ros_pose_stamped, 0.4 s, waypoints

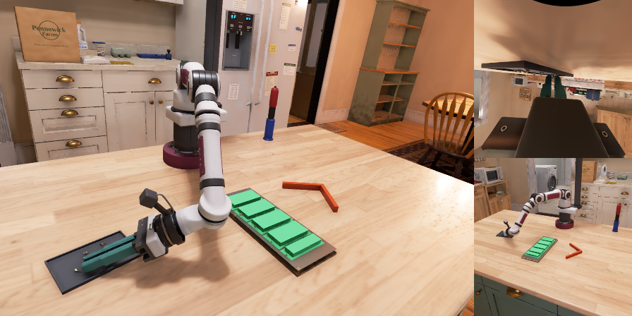R 389 -391 21, -35 -84 -42, 92 -39 1, 6. Camera 863 -447 431, -73 56 -39, 58 81 9
pose: {position: {x: 0.3887, y: -0.3910, z: 0.0213}, orientation: {x: 0.701, y: 0.465, z: -0.448, w: 0.301}}
gripper: {position: 0.0060}

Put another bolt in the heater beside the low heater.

pose: {position: {x: 0.4248, y: -0.2824, z: 0.0479}, orientation: {x: 0.744, y: 0.567, z: -0.313, w: 0.168}}
gripper: {position: 0.0000}
